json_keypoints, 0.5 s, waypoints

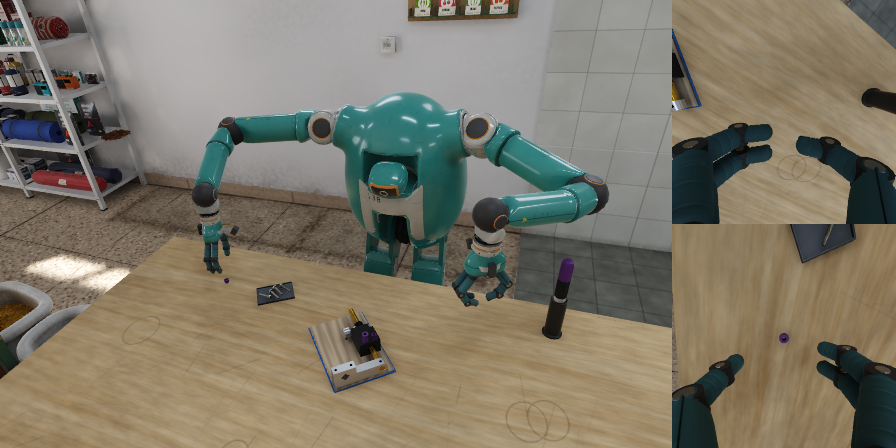R 384 -486 85, 4 1 -100, 97 26 4, 80, tips 0 -54 146, 12 44 145, -12 44 145. L 439 309 173, 0 0 -100, -50 87 0, 22, tips 0 20 129, 12 -19 131, -12 -19 131. Base. Camera 1276 358 906, -77 -37 -53, -38 92 -9
{"right": {"points": [379.5, -487.2, 204.5, 335.8, -498.6, 82.6, 432.7, -472.9, 86.7], "thumb": [0.0, -53.5, 145.8], "index": [11.5, 43.9, 145.3], "middle": [-11.5, 43.9, 145.3]}, "left": {"points": [438.9, 308.6, 293.4, 428.6, 327.0, 173.4, 449.5, 290.3, 173.4], "thumb": [0.0, 20.3, 129.4], "index": [11.5, -19.0, 130.6], "middle": [-11.5, -18.8, 130.6]}, "base": [0.0, 0.0, 0.000]}

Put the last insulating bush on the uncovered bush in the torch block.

{"right": {"points": [378.2, -487.0, 144.8, 352.7, -493.9, 23.6, 413.6, -477.8, 26.2], "thumb": [0.0, -36.2, 133.6], "index": [11.5, 21.3, 130.6], "middle": [-11.5, 21.3, 130.6]}, "left": {"points": [438.8, 308.8, 293.0, 428.5, 327.0, 173.0, 449.3, 290.6, 173.0], "index": [11.5, -18.7, 130.4], "middle": [-11.5, -18.9, 130.5]}, "base": [0.1, -0.1, 0.000]}
